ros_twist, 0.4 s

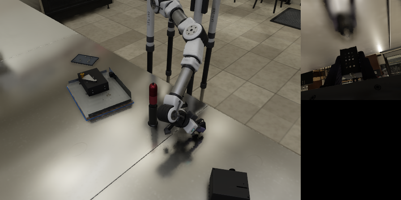R 618 434 42, -65 38 -66, -51 -86 0, 31. Base. Camera 1392 688 856, -64 -42 -64, -55 83 0

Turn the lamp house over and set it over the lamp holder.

twist: {linear: {x: 0.000, y: 0.000, z: 0.013}, angular: {x: 0.00, y: 0.00, z: 0.00}}
gripper: {position: 0.000}
cmd_vel: {linear: {x: 0.000, y: 0.000}, angular: {z: 0.000}}
